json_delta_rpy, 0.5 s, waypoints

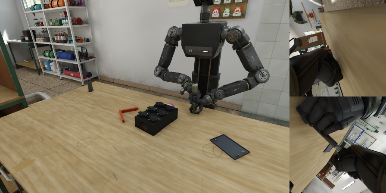R 469 110 115, 95 15 -27, -20 96 -17, 0, tips 30 53 86, 17 30 59, 5 26 62, -7 23 59, -18 23 58. L 407 103 5, 85 1 -53, -1 100 0, 0, tips 15 -34 90, 16 -45 91, 6 -38 53, -8 -36 47, -18 -35 43. Base. Camera 1338 426 577, -72 -55 -42, -59 81 -5

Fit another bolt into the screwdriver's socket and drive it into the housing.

{"right": {"position": {"x": 0.1, "y": 0.0, "z": -3.4}, "rotation": {"roll": 0.1, "pitch": 0.0, "yaw": -0.1}, "thumb": {"thumb_x": -0.8, "thumb_y": 1.7, "thumb_z": -0.6}, "index": {"index_x": 0.6, "index_y": 6.9, "index_z": -11.6}, "middle": {"middle_x": -0.8, "middle_y": 13.9, "middle_z": -12.1}, "ring": {"ring_x": -1.6, "ring_y": 13.9, "ring_z": -14.0}, "little": {"little_x": -0.9, "little_y": 11.0, "little_z": -22.0}}, "left": {"position": {"x": 0.1, "y": -0.1, "z": 0.2}, "grip": 0.01, "thumb": {"thumb_x": 1.6, "thumb_y": -7.0, "thumb_z": -4.2}, "index": {"index_x": 0.4, "index_y": 4.2, "index_z": -2.1}, "ring": {"ring_x": -0.1, "ring_y": 0.3, "ring_z": 0.3}, "little": {"little_x": 0.2, "little_y": 0.0, "little_z": -0.1}}, "base": {"forward": 0.0, "left": 0.1, "turn_left": 0.0}}
